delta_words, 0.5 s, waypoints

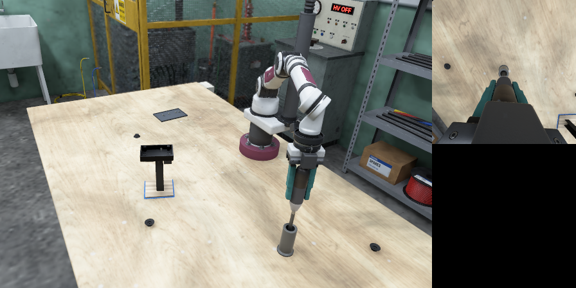R 239 523 662, 1 100 -8, -100 1 -4, 36. Camera 728, 3 50 86, 100 -6 0

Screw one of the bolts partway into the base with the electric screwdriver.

R left 39 up 59 away 25 tipaway 0 close 36
